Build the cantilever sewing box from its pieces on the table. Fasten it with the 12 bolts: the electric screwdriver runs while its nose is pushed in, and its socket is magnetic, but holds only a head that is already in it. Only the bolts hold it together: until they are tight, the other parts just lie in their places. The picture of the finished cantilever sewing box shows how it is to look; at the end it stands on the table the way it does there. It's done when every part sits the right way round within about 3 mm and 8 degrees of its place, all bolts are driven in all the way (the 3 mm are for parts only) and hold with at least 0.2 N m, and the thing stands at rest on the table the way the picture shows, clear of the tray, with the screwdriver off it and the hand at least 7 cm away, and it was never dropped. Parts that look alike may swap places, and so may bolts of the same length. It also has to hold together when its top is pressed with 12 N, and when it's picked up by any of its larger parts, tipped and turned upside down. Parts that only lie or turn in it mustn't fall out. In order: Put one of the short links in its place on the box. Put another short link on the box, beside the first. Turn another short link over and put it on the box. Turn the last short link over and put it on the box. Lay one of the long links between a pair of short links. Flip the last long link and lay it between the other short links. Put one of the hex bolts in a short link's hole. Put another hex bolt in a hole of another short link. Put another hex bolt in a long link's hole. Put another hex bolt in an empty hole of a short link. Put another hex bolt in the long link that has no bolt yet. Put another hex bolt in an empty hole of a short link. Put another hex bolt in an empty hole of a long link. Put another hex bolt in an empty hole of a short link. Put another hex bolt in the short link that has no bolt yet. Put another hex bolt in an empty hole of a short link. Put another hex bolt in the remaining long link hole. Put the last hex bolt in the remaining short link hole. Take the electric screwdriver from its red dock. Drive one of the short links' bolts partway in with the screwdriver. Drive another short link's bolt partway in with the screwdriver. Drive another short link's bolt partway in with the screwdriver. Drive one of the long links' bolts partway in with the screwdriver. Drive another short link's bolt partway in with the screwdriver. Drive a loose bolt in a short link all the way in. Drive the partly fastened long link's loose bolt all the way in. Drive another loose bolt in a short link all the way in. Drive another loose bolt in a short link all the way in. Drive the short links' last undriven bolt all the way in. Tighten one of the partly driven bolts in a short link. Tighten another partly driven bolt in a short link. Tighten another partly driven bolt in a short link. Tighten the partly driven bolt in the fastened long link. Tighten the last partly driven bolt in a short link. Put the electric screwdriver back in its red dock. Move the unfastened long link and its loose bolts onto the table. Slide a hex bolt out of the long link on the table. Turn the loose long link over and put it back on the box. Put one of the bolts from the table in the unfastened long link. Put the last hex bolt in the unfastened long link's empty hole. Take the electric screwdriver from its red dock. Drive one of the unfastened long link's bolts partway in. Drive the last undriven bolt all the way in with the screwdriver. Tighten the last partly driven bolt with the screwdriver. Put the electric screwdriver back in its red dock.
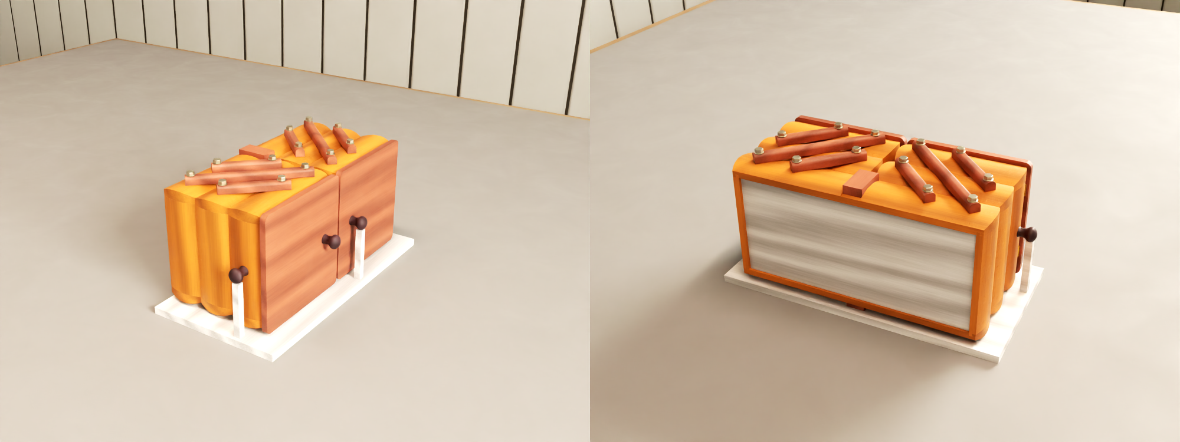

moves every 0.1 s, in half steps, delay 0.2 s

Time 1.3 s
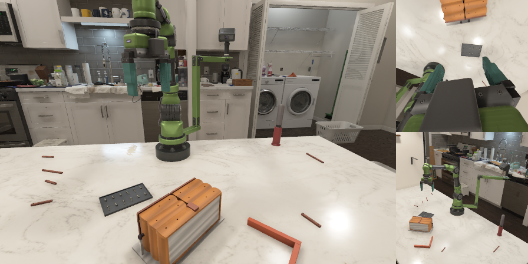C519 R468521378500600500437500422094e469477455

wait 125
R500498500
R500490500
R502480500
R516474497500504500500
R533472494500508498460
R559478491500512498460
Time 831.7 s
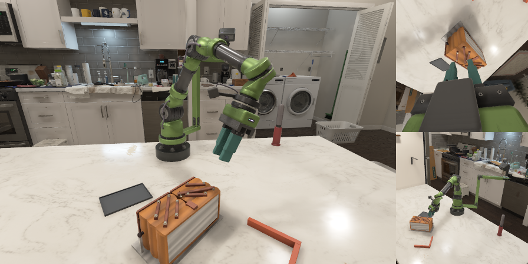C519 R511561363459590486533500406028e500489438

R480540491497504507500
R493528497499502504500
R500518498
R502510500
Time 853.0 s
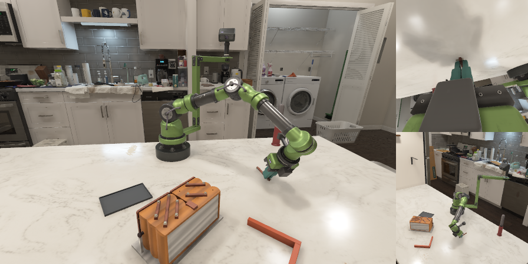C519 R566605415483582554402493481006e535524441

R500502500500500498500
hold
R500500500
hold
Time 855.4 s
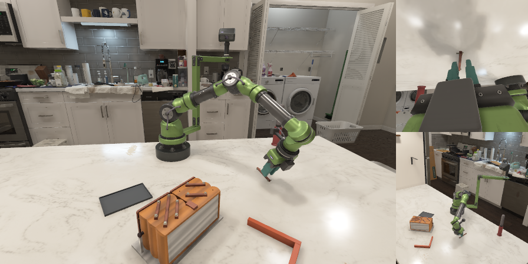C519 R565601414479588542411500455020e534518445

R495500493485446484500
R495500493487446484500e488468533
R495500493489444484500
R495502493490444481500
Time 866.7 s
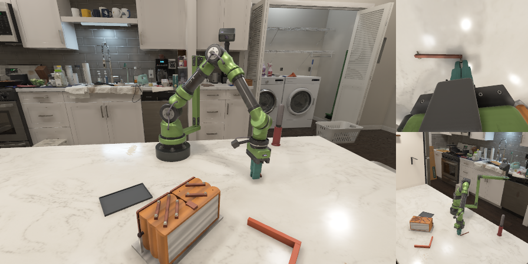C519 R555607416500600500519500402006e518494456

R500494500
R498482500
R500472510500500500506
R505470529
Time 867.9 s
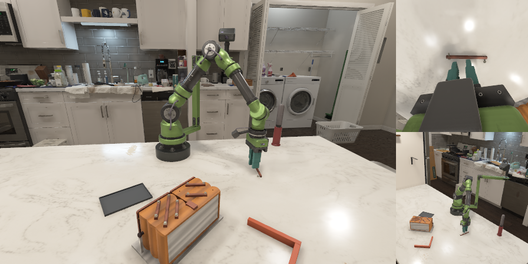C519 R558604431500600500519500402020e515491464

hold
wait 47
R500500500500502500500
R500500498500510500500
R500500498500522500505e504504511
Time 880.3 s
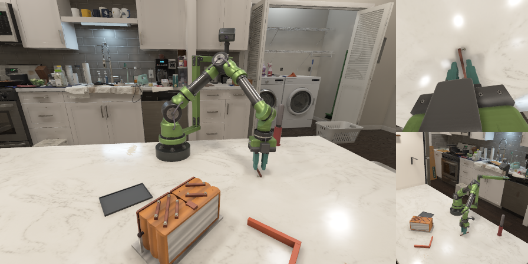C519 R562603425500600500400500502022e525501478

R500518500
R498514500
R498508500
R500504500
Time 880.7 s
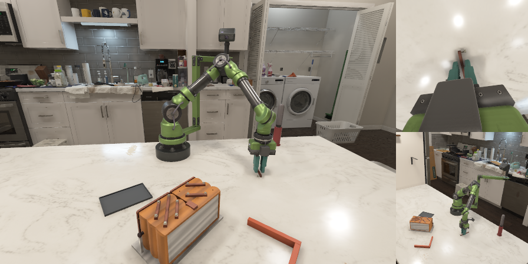C519 R562606425500600500400500502016e527503477

hold
hold
R500500500500500500484
hold
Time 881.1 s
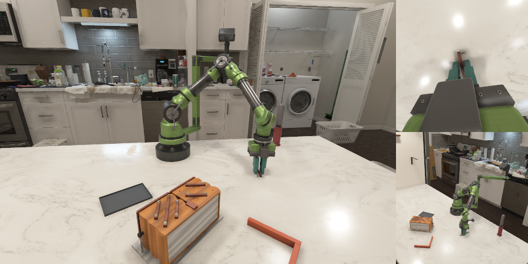C519 R561607425500600500400500502016e527503477

hold
hold
hold
hold
hold
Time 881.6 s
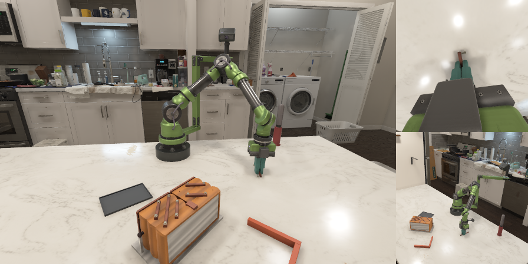C519 R561607425500600500400500502006e527503477

hold
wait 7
R502500500
R506500499
R510500500
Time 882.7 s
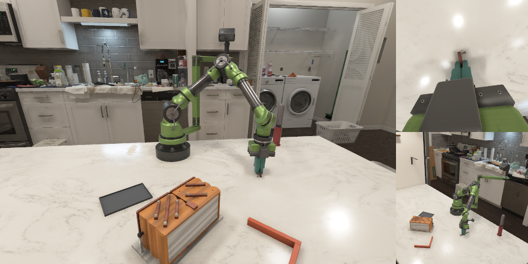C519 R562607425500600500400500502006e527503477

R512500500
R514500499501500496500
R516498499501500484500
R518498501501500471500
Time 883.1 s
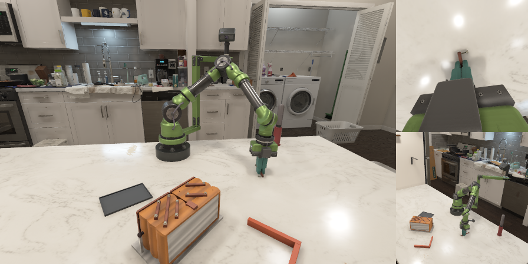C519 R564607425500600500400500502006e528504477

R516498499500500467500
R514496499498500468500
R512496500498500468500
R511496502500500467500
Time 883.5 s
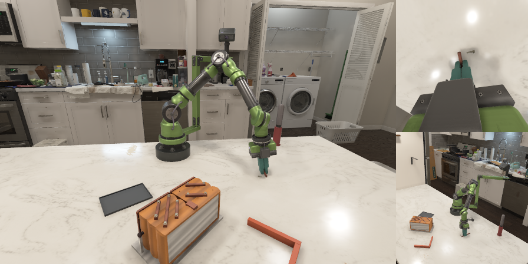C519 R568607424523597500403523502006e523497472

R506496501500500467500e472476458
R504496501500500467500
R504496499500500469500
R504496499499500474500
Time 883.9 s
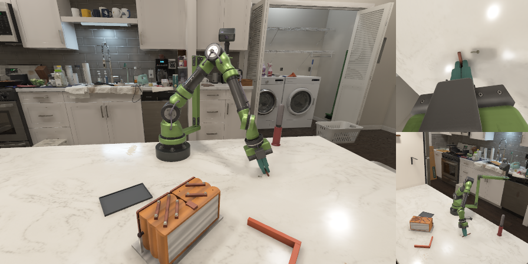C519 R569606425546589500411546502006e516492463

R502498500500500478500
R500500500499500482500
R502498498
R504496497
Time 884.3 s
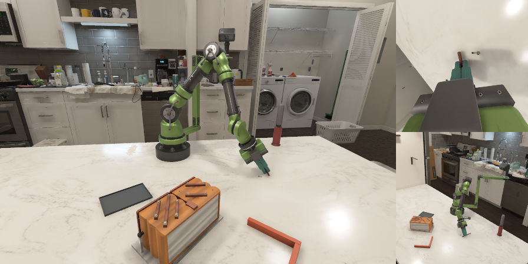C519 R570605425561580499420561502006e516493460

R506496499
R510494500
R512492500
R514490499
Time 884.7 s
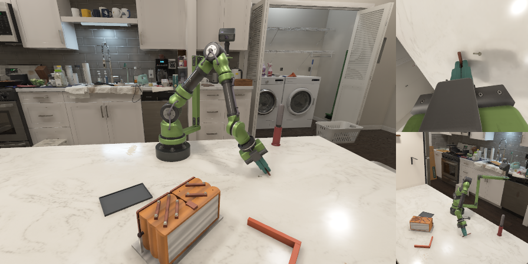C519 R571605424561579499421561502006e516492460

R516492501501500506500
R516494499500500510500
hold
hold
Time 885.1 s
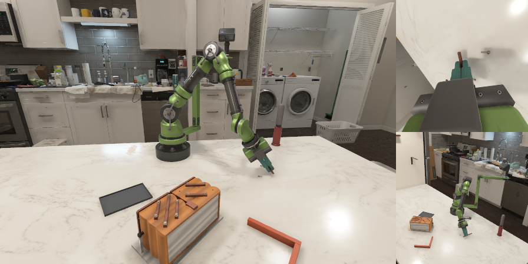C519 R574603424559581499419559502006e516492461

hold
hold
hold
hold
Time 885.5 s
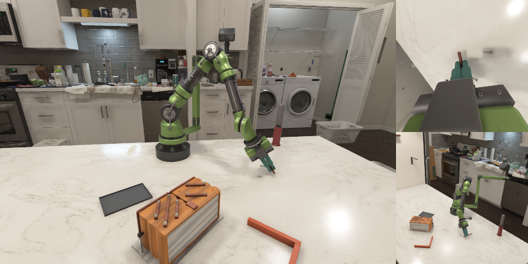C519 R575603424558582499418558502006e515492461

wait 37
R504502501501500506500
R511504504501498518500
R517506503501498528500
R520506498500500533500
R520506496500502533500
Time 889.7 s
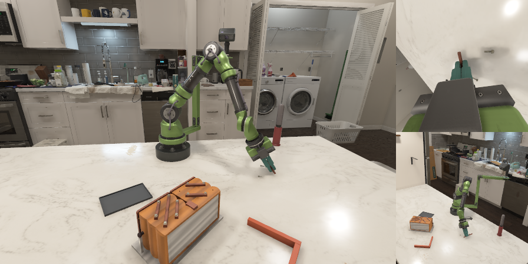C519 R576603425553585500415553502006e516492461

R518508499500502533500
R516508499500500533500
R514508499500500531500
R510508500500500531500
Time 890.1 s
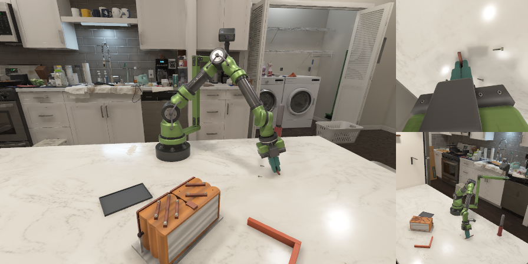C519 R580605424530595500405530502006e524498468

R508506499499500527500
R506506499500500522500
R502506502501500516500
R500504502501500508500
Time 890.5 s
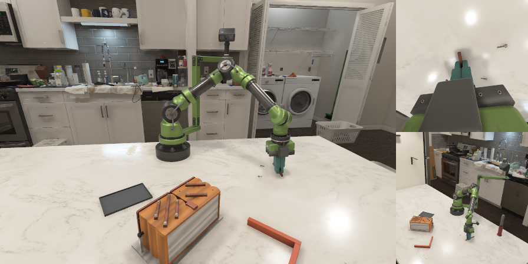C519 R583606424506600500400506502006e533510472

R500502500500500502500
hold
hold
hold
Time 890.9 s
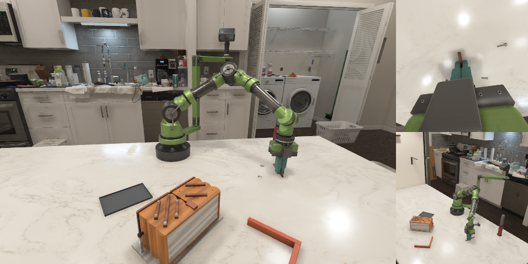C519 R583607424500600500400500502006e534512472

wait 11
R500500500500500502515
hold
hold
hold
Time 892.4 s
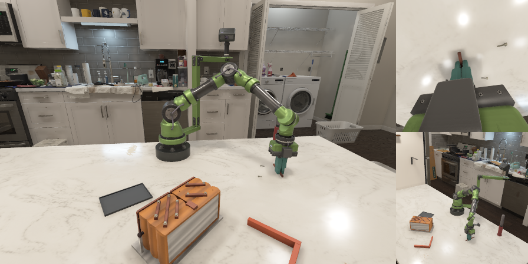C519 R583607424500600500400500502006e534512472

hold
hold
R500494500
R502484500
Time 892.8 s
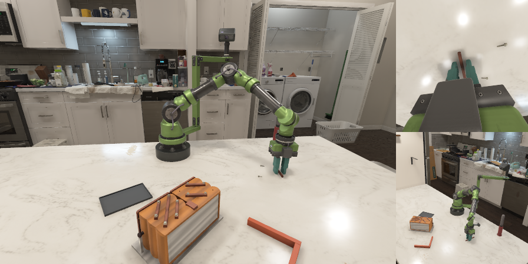C519 R583607424499600500400499502021e534512472

R501478492500500500507
R500478478
R500484467
R500490467
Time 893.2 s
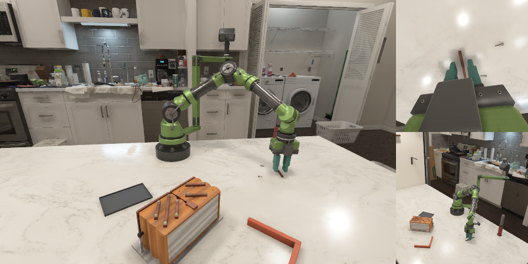C519 R583604423500600500400499502028e534511472

R500496476
hold
hold
hold
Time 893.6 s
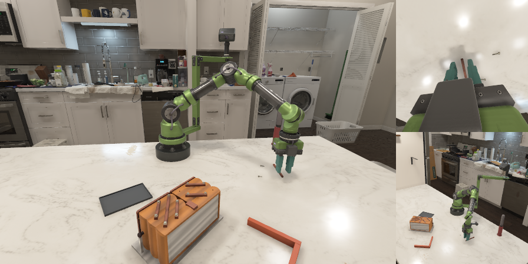C519 R583602417499600500400499502028e534511468

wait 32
R496502499500500500492
R487506498
R480512500
R476514500
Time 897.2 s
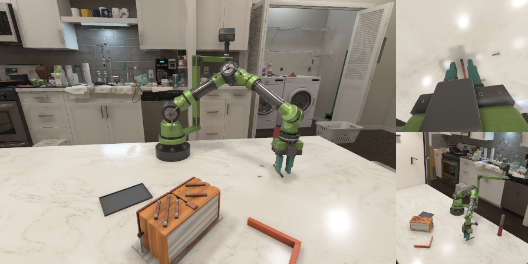C519 R582602417500600500400500502028e534511468

R478514502
R492512501
R504512501
R510508500
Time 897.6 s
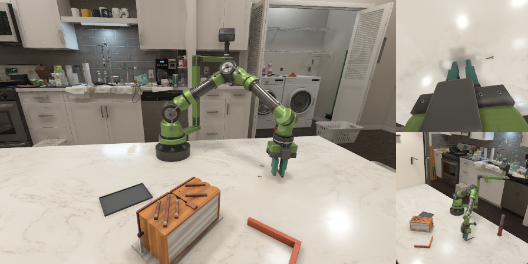C519 R578605417500600500400500502020e533509468

R512504500
R512506500500500500500
R510508500
R508508501
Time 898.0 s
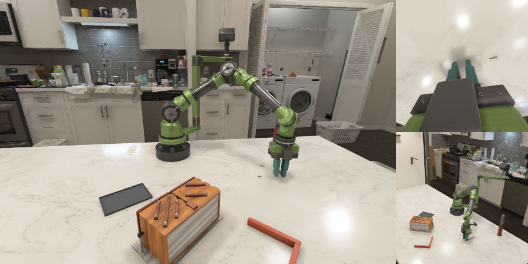C519 R580605417500600500400500502020e534510468

R508504501
R514496499
R516492499
R510494498
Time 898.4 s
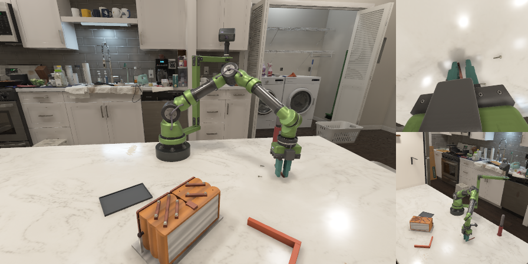C519 R583606417500600500400500502020e535512467

R504498499
hold
hold
hold
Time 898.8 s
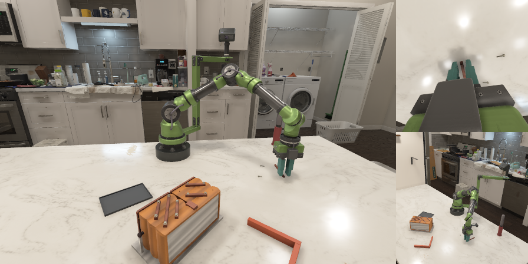C519 R584605417500600500400500502020e535513467

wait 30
R500504500
R500508500
R500510500
R500510500
R500506502
R500504502
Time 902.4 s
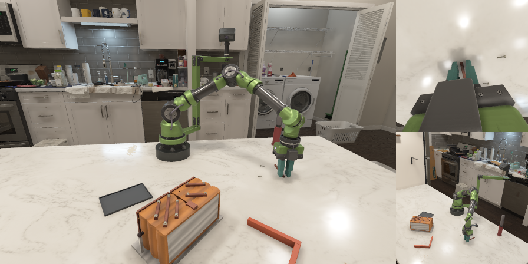C519 R584606417500600500400500502020e536514467

hold
hold
R500500500500502500480
hold
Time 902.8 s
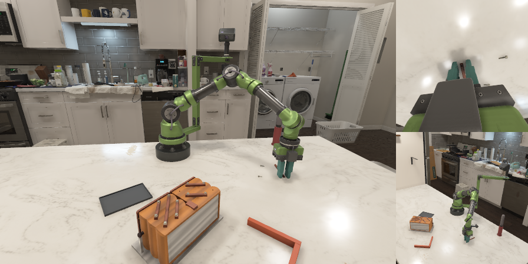C519 R584607417500600500400500502020e536514467

R500500500500500500500
hold
hold
hold
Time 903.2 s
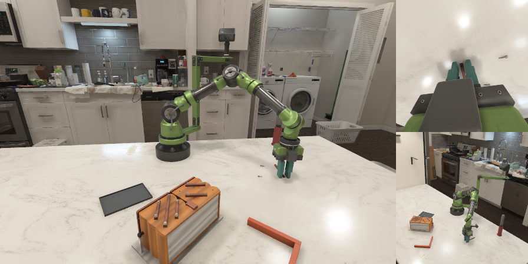C519 R584607417500600500400500503008e536514467

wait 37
R500498500
R500492500
R500480498500496500500
R495466495500490500500
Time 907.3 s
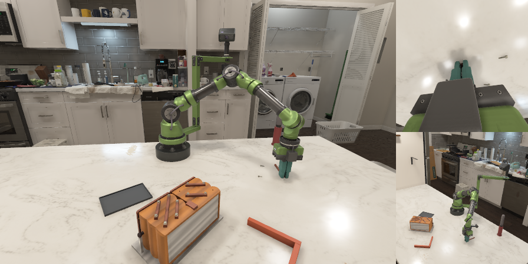C519 R584607417500600500400500503007e536514467

R483452487500482500500
R465436474500470500500
R450430462500462500500
R438436451500458502500e457452477
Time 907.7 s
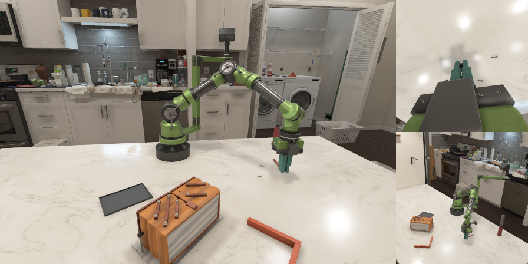C519 R580596414500600500401500488007e531506465

R431446446500456502500
R425454445500456500500
R422460443500458500500
R420466440500458502500
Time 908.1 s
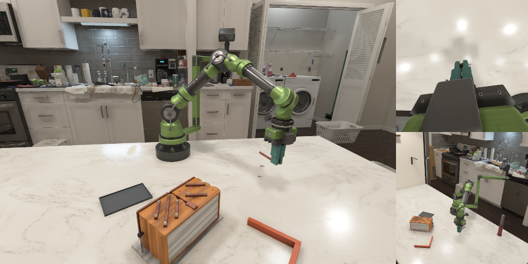C519 R567585404500600500408500461007e523498461

R419472438500456502500
R419476438500456500500
R417480436500458500500
R417482434500456500500e471492467
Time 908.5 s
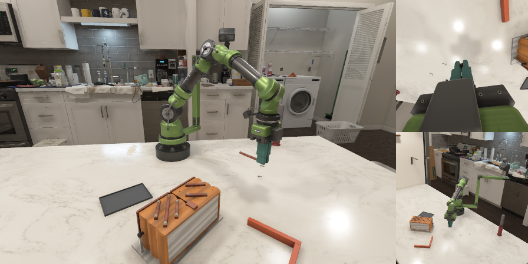C519 R548577389500600500428500430007e511490451

R417484434498456500500
R419486436498454500500
R419490438500454502500
R420494440500452502500
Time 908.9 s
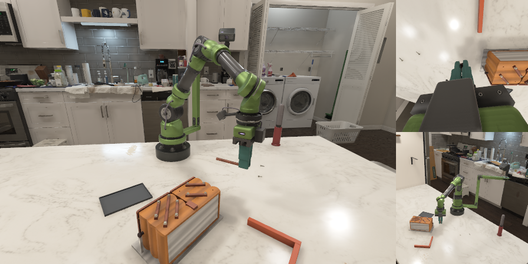C519 R531574377500600500451500413007e506489445

R422502443500450500500
R432510450500452500500
R446516461498458500500
R469520477498470500500
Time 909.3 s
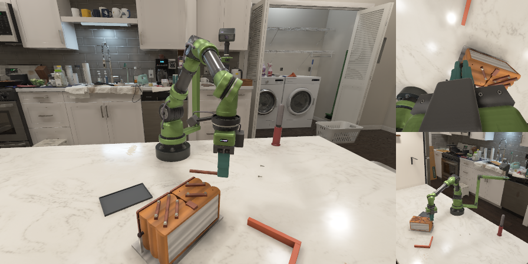C519 R514573364500600501486501401007e499489436

R488524492500482500500
R497522496
R500516498
R500508500
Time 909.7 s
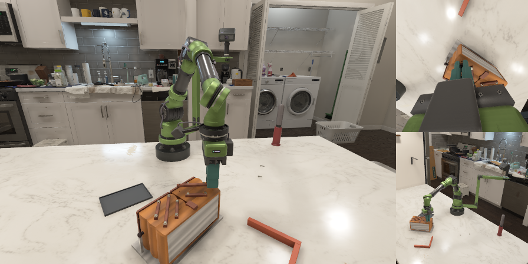C519 R508578359500600500506500400007e497492430

hold
hold
hold
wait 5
R500502500
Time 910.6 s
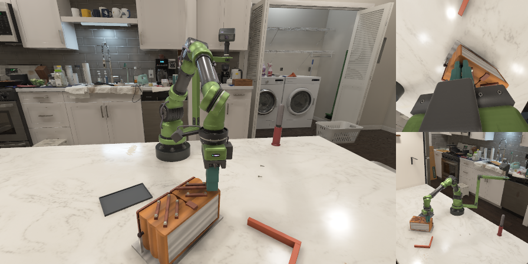C519 R508579359500600500506500400007e497492430

R500504500
R500506502
R500506502
R502506500
R502504500
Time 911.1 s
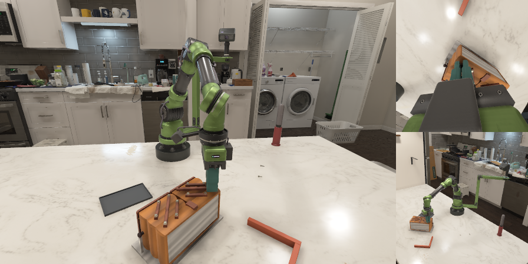C519 R508581360500600500506500400007e497492430

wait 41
R500500500500500500514
R500500500500500500506
hold
hold
hold
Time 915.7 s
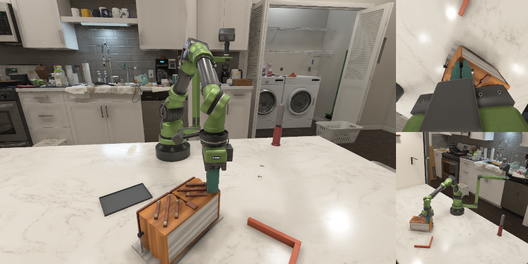C519 R509581360500600500506500400007e497492430

hold
R500496500
R500484500
R500476500500506502500
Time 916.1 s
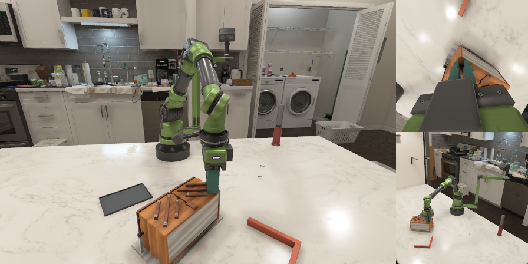C519 R509581360500600500506500400013e497492430

R502478502499516506500
R507482507500528510507
R515484516503542516500
R520486523504550520500e543514512
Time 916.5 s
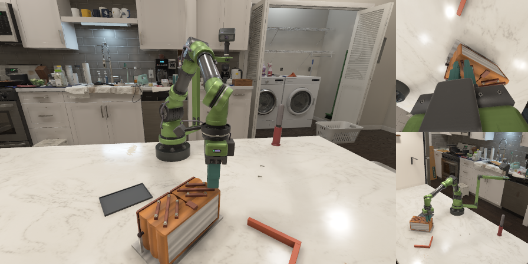C519 R509576360496600500494500400013e498491432

R526490528506554519500
R528494531508554519500
R531496533510554519500
R533498535511554516500
